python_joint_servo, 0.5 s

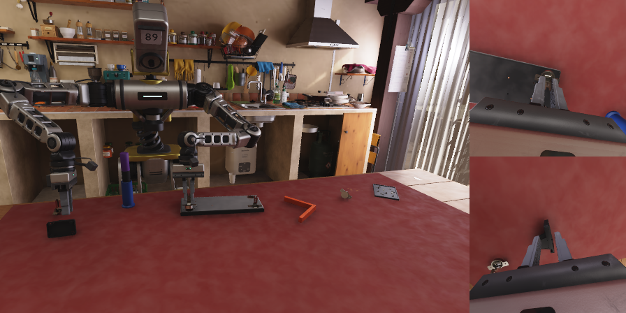R joints 98 59 -122 108 -105 57 -36, 446 -284 841, 21 0 -98, 98 1 21, 28. L joints 53 35 -74 114 48 -90 65, 407 98 824, 23 -3 -97, -14 -99 0, 12. Torso joints 403. Base. Camera 1375 -46 1274, -91 30 -29, 30 95 3
right.servo_j([1.716, 1.026, -2.136, 1.889, -1.831, 1.002, -0.633])
right.gripper.move(0.028)
left.servo_j([0.933, 0.603, -1.296, 1.982, 0.831, -1.563, 1.127])
left.gripper.move(0.012)
torso.move(0.403)
base.move(0.000, 0.000, 0.000)

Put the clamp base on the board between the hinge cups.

right.servo_j([1.715, 1.029, -2.136, 1.891, -1.833, 0.999, -0.632])
left.servo_j([0.923, 0.608, -1.297, 1.969, 0.829, -1.544, 1.117])
left.gripper.move(0.000)
